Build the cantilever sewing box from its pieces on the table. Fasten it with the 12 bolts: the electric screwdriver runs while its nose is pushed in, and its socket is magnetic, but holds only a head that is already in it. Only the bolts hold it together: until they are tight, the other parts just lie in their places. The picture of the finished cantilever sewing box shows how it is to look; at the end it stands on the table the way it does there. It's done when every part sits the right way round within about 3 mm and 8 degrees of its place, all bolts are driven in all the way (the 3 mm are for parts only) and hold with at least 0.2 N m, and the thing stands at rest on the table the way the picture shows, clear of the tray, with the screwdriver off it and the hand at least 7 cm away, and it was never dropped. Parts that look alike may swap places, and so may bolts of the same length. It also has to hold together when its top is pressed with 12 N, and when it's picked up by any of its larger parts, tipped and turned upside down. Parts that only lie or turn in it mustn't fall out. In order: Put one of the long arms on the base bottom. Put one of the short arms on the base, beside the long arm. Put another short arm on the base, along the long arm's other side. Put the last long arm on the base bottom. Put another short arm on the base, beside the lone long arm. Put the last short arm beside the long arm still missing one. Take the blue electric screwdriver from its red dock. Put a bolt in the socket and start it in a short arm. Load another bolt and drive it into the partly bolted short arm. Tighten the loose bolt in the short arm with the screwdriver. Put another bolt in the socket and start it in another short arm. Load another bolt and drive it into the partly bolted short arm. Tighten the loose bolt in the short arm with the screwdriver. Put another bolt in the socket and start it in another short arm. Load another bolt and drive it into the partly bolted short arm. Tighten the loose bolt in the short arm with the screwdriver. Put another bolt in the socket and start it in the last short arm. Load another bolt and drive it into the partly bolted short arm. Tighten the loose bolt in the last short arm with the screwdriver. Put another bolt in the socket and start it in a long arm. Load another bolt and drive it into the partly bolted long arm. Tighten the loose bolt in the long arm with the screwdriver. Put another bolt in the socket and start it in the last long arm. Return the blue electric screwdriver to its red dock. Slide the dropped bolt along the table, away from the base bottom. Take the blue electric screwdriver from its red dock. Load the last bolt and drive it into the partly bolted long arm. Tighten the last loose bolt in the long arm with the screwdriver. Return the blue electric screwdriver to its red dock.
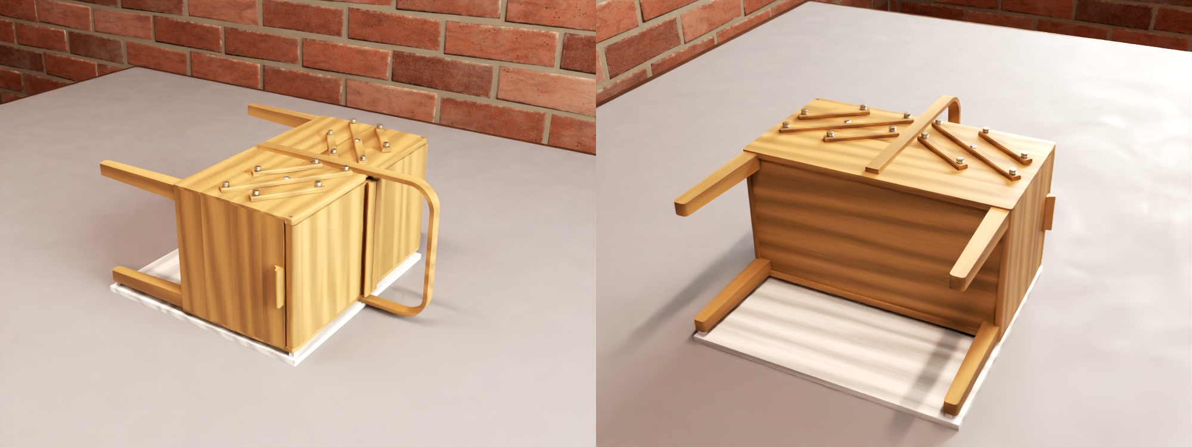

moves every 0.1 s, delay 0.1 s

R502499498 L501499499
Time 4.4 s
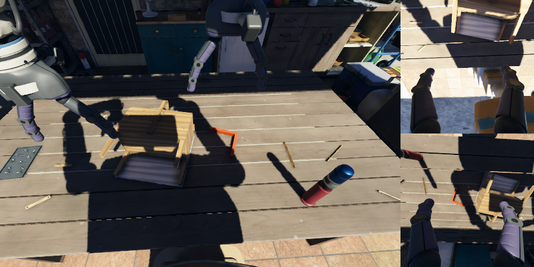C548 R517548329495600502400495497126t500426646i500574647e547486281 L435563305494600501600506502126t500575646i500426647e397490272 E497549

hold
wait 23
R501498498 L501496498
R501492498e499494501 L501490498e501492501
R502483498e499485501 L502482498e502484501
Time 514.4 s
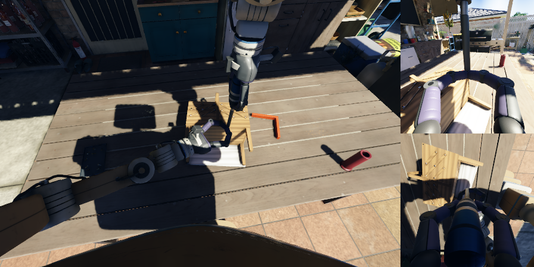C555 R524583338498600495505495400023t500479645i500518645e563497296 L524614340584499554554504416000t500507630i500494631e419597272 E500555

R500498497500556500500
R499498497500555500500e499506503
R499498497500552500500e498502501 Lt500493495
R499498497500535500500
R500498498
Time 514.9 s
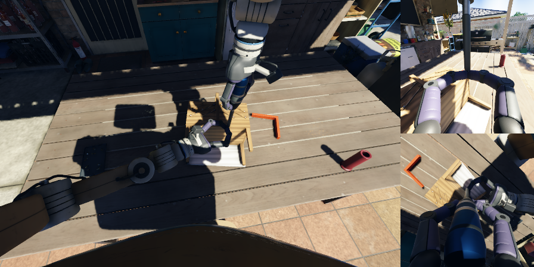C555 R526583338495600499415495448022t500479645i500518645e565501298 L524614340584499554554504416000t500507630i500494631e419597272 E500555

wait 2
R500498498500500500500
Lt500494496i500509495
L500497499t500495496i500508495
R501498498 Lt500496497i500507496
Li500506496
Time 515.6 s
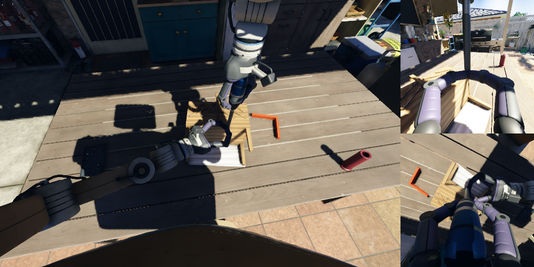C555 R526583338495600500412495452022t500479645i500518645e565501298 L524614340584499554554504416000t500507630i500494631e419597272 E500555

L501498499i500506497
L501499499i500505497
L500501499t500497497e501499503
L500503499
L500505499
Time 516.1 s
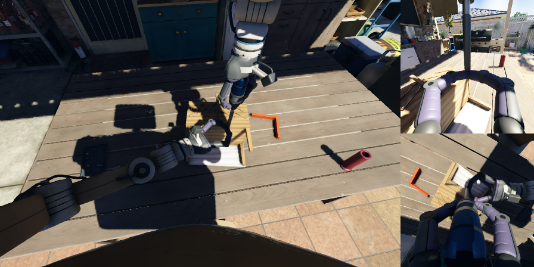C555 R526583338495600500412495452023t500479645i500518645e565501298 L524615340584499554554504416000t500508630i500494631e419597272 E500555

L500507499i500504498
L500507498t500496498
L500505499
L500503499i500504498
hold
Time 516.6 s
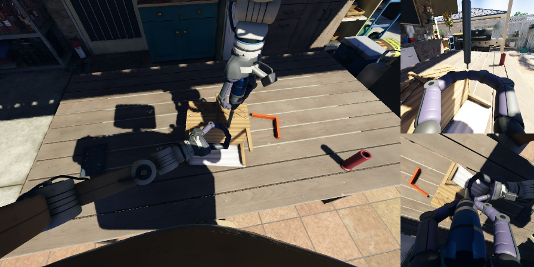C555 R526583338494600499412495452022t500479645i500518645e565501298 L524618340584499554554504416000t500507629i500495630e420598271 E500555

hold
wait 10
L499499498
L494500494
L485501490
L474502486503500502500
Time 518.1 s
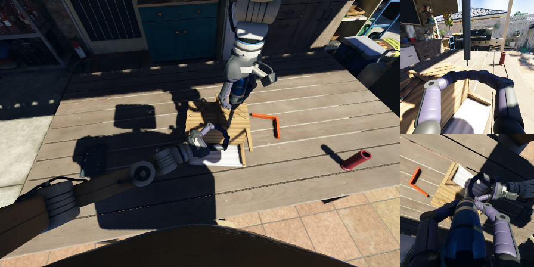C555 R526583338494600499412495452022t500479645i500518645e565501298 L521619338584500554554504416000t500507629i500495630e417598270 E500555

L464503484506500507500e464494492
L457505485513501516500
L454505491521503525500t500498499
L455505495526505531500
L458505498527507533500
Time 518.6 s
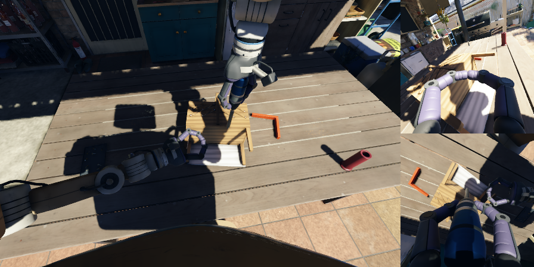C555 R526583338495600499412495452022t500479645i500518645e565501298 L499621333584513553543543421000t500507629i500495630e396590268 E500555

L459505498526510534500e466465511
L460506498526513534500
L460506498525515533500
L459507498525517533500
L458507498524519533500
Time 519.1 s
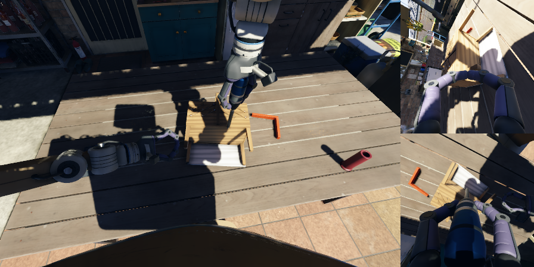C555 R526583338495600499412495452022t500479645i500518645e565501298 L481623332580537547493584446000t500507629i500495630e383576270 E500555

L459507498522521532500
L459505499521523532500t500499499i500502498
L459505500520525531500t500502500i500498499
L459505500519528530500t500504500i500495500
L459505500518529529500t500504501e495475507
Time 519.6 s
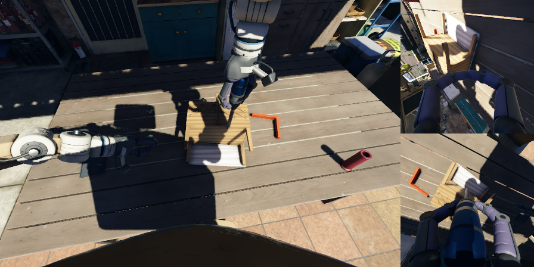C555 R526583338495600499412495452022t500479645i500518645e566501298 L459627329568565535431572501000t500509629i500494630e373559270 E500555

L459506500516531529500i500496501
L461506499514532528500i500497501
L461506498512534527500
L459507497511535526500i500499500
L458507498509535525500
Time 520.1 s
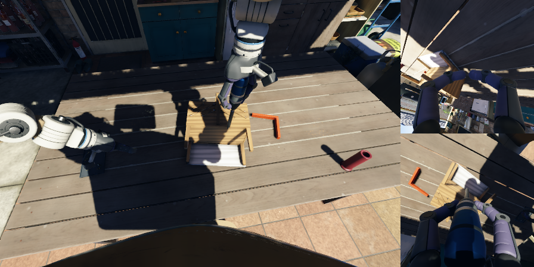C555 R527583338495600499412495452022t500479645i500518645e566501298 L438633326547586521425527560005t500511630i500489631e371549273 E500555

L458506498507537524500t500501500i500499500
L461506499505538522500
L462506499503539521500
L461506499501540520500
L461508498500540519500e514491519
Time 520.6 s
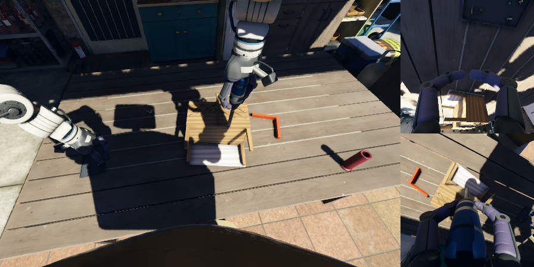C555 R527583338495600500412495452022t500479645i500518645e566501298 L417639323523597506471500596007t500512630i500489631e373545276 E500555

L462517498498538518500
L467527499497534515500
L477536499497525511500
L486537499498516507500
L494531499
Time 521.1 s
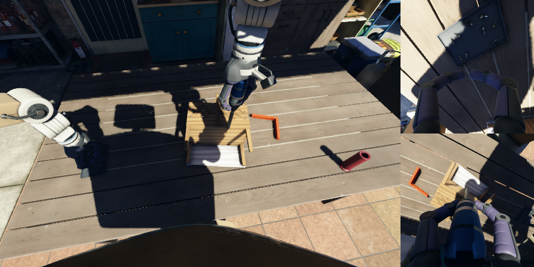C555 R527584338495600499412495452022t500479645i500518645e566502299 L397654322499600496528505596007t500512630i500489631e381547285 E500555

L499520499500502501500
L501510499
hold
hold
hold
hold
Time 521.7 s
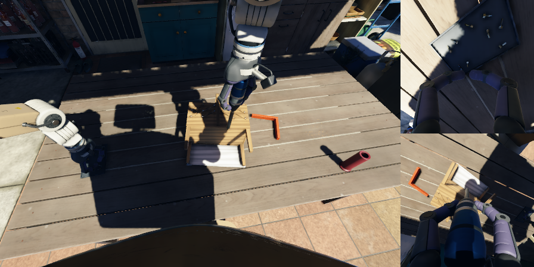C555 R527584338495600499412495452022t500479645i500518645e566502299 L395662322497600495532506595007t500512630i500489631e385554287 E500555

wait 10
L500499498501499501500t500501500i500499500
L499504499502497506500
L498509500503495510500t500502500i500498500
L497511501503495512500
L496509501503495511500
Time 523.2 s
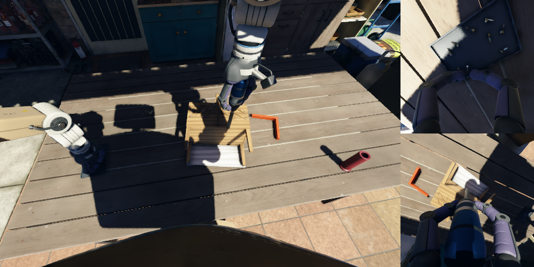C555 R527584338495600499412495452022t500479645i500518645e566502299 L394666323486599498526506596010t500514630i500487631e388556289 E500555

hold
L500500499
L501498499501500501500
hold
hold
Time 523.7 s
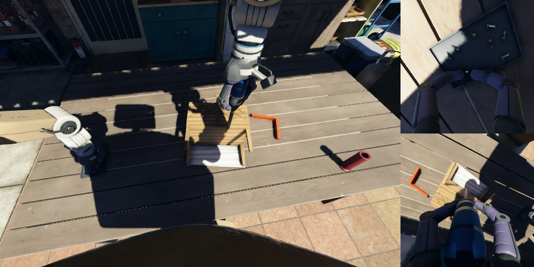C555 R526584338495600499412495452022t500479645i500518645e566502299 L393667323480598499523505597011t500514630i500487631e390558290 E500555

hold
L500499498
L500500498
L500501498
hold
L501500499500499500500
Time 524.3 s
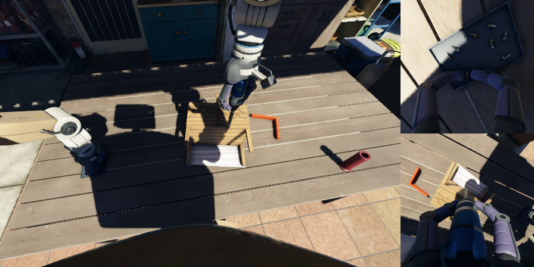C555 R526584338495600499412495452022t500479645i500518645e566502299 L393668323480598499523505597011t500514630i500487631e390558290 E500555

L501500499
L501500499
hold
hold
hold
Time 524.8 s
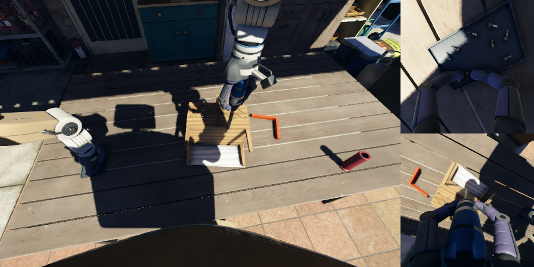C555 R526584338495600499412495452022t500479645i500518645e566502298 L393669323480598499522505597011t500514630i500487631e391559290 E500555

hold
Lt500494500i500505500
hold
Li500505500
Lt500496500i500506500
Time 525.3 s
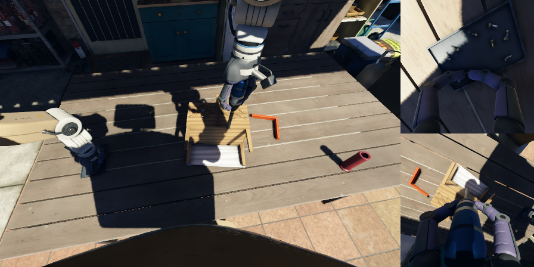C555 R526584338495600499412495452022t500479645i500518645e566502299 L393669323480598499522505597003t500509630i500490631e391559290 E500555

Lt500500499i500502498
Lt500498497i500505496
L500499499
L499498499t500496498i500505498
L498498499i500505498
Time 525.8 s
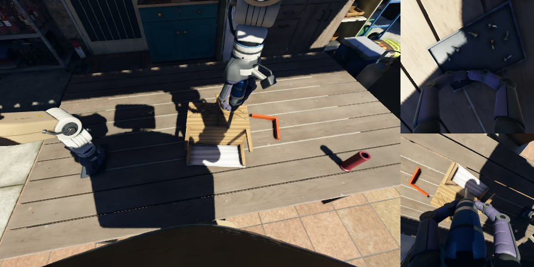C555 R526584338495600499412495452022t500479645i500518645e566502299 L393669323480598499522505597002t500509630i500491630e391559290 E500555

L497498499
L497498500
L497498500t500497498
L498498500
L498498499
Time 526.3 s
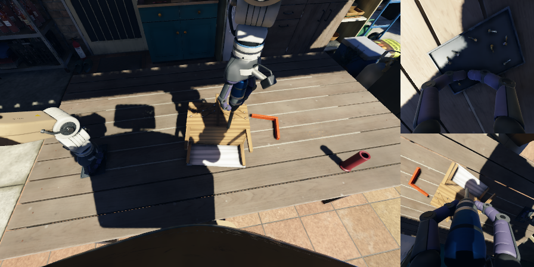C555 R526584338495600499412495452022t500479645i500518645e566502299 L391669323480598499522505597001t500509630i500491631e390559290 E500555

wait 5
Li500504498
Lt500499499i500502499
Lt500501500i500499500
Lt500503500i500497500
Lt500505500i500495500
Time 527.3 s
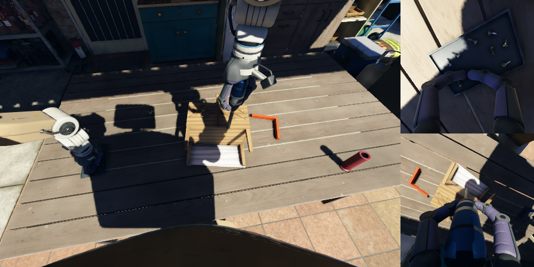C555 R526584338495600499412495452022t500479645i500518645e566502299 L391669324480598499522505597002t500509630i500491631e390559289 E500555

Lt500504500
hold
Li500499500
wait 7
L502499498
Lt500499500i500501500
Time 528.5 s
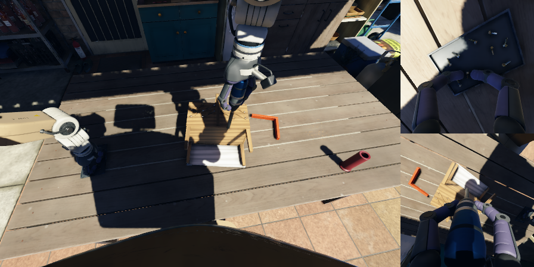C555 R527584338495600499412495452022t500479645i500518645e566502299 L391669324480598499522505597011t500514630i500486631e390559289 E500555

L503500499
L503500499
L501498499
hold
hold
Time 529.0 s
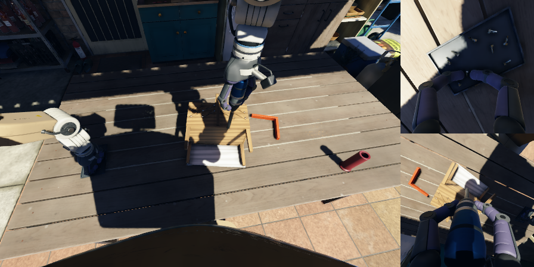C555 R526584338495600499412495452022t500479645i500518645e566502299 L391669324480598499522505597009t500513630i500487631e390559290 E500555

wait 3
Lt500499500i500501500
L502497498t500496500i500505500
L503497498
L503498499t500496500i500505500
L503498499t500496500i500505500
Lt500500499i500502499
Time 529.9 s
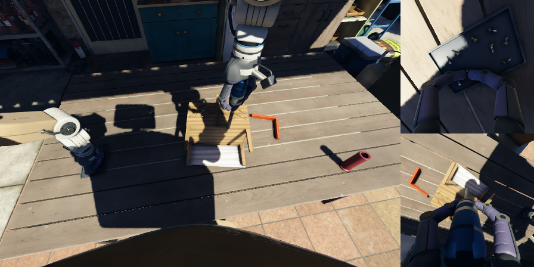C555 R526584338495600499412495452022t500479645i500518645e566502299 L392669323480598499522505597001t500509630i500492631e390559290 E500555

Lt500498498i500505497
Lt500497498i500506497
hold
hold
hold
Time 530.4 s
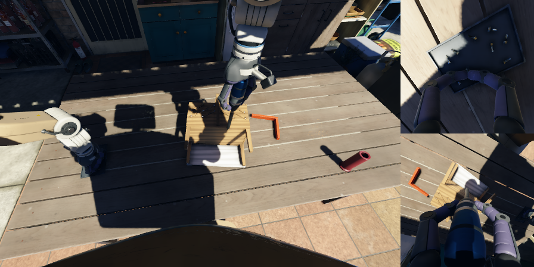C555 R526584338495600499412495452022t500479645i500518645e566502299 L392669323480598499522505597000t500508630i500494631e391559290 E500555

hold
Lt500498499i500502498
Lt500499500i500500499
Lt500505500i500494500
Lt500505500
Lt500504500
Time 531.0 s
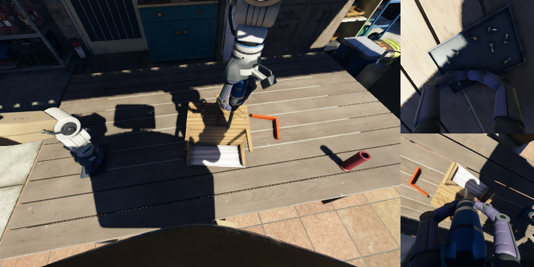C555 R526584338495600499412495452022t500479645i500518645e566502299 L392669323480598499522505597000t500509630i500493630e391559290 E500555

hold
L501496499
L502491498499500499500
L503486498499500496500
L507482497498500492500
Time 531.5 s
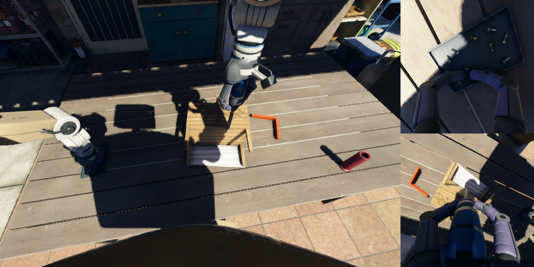C555 R526584338495600499412495452022t500479645i500518645e566502298 L392667323481598498522506597008t500512630i500488631e389557289 E500555

L509481496498500490500
L509483497498500490500
L508486498498500492500
hold
L502496499
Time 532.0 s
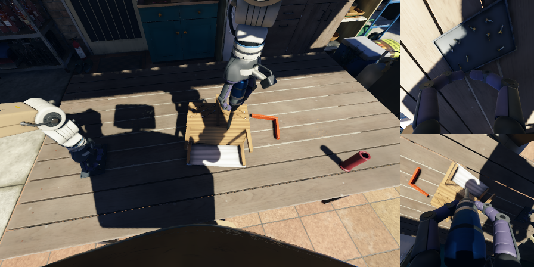C555 R527584338495600499412495452022t500479645i500518645e566502299 L396660322496600496523505597008t500512630i500488631e385553287 E500555

hold
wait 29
L499502499501500502500
L496507500501500505500
L494511500502500508500
L493512500502500509500
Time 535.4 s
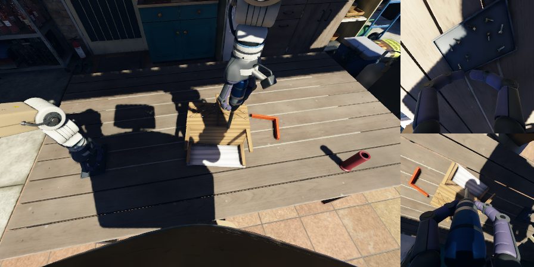C555 R527584338495600499412495452022t500479645i500518645e566502299 L395661323494600496523506597008t500512630i500488631e385554287 E500555

L493512500502500508500
L495511502502500508500
L497507500
hold
hold
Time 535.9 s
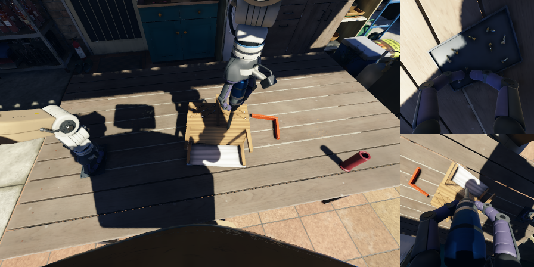C555 R527584338495600499412495452022t500479645i500518645e566502298 L392668324481598498522506597008t500512630i500488631e390558290 E500555

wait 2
L501498499
L501500499
L501501499
L502501498500501501500
L502501498
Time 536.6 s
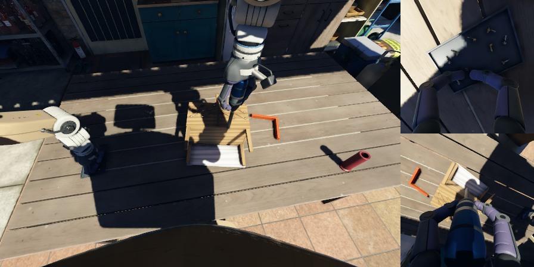C555 R526584338495600499412495452022t500479645i500518645e566502299 L392668324481598498522506597008t500512630i500488631e391559290 E500555

L501501498
L501498499
hold
hold
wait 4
Lt500495500i500505500
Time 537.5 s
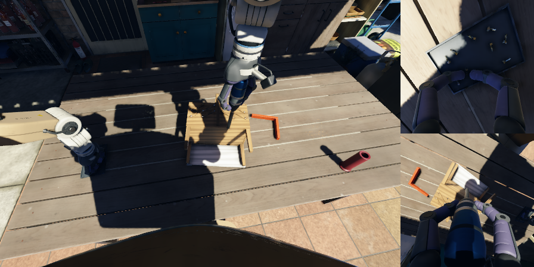C555 R526584338495600499412495452022t500479645i500518645e566502299 L392669324480598499523506597008t500512630i500488631e391559290 E500555

hold
Lt500495500i500505500
L500497499t500496500i500505500
Lt500500499i500502499
Lt500498498i500505497
